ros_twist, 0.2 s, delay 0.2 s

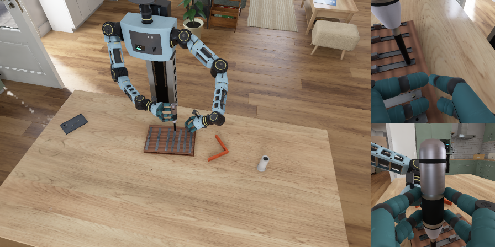R 484 267 167, 23 97 2, 97 -23 1, 25, tips 19 -21 131, 19 21 130, -19 21 130, -19 -21 130. L 444 334 55, -12 -81 -57, -99 15 0, 0, tips 1 0 132, 19 -13 105, -19 -13 106, -19 13 106. Base. Camera 1331 548 1166, -62 -15 -77, -23 97 -1

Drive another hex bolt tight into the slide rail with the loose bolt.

right_twist: {linear: {x: -0.064, y: 0.022, z: -0.011}, angular: {x: -0.16, y: -0.44, z: -0.01}}
right_gripper: {position: 0.010}
right_thumb: {thumb_x: 0.000, thumb_y: 0.000, thumb_z: 0.000}
right_index: {index_x: 0.000, index_y: 0.000, index_z: 0.000}
right_middle: {middle_x: 0.000, middle_y: 0.000, middle_z: 0.000}
right_ring: {ring_x: 0.000, ring_y: 0.000, ring_z: 0.000}
left_twist: {linear: {x: 0.000, y: 0.000, z: 0.000}, angular: {x: 0.00, y: 0.00, z: 0.00}}
left_gripper: {position: 0.000}
left_thumb: {thumb_x: 0.000, thumb_y: 0.000, thumb_z: 0.000}
left_index: {index_x: 0.000, index_y: 0.000, index_z: 0.000}
left_middle: {middle_x: 0.000, middle_y: 0.000, middle_z: 0.000}
left_ring: {ring_x: 0.000, ring_y: 0.000, ring_z: 0.000}
cmd_vel: {linear: {x: 0.000, y: 0.000}, angular: {z: 0.00}}
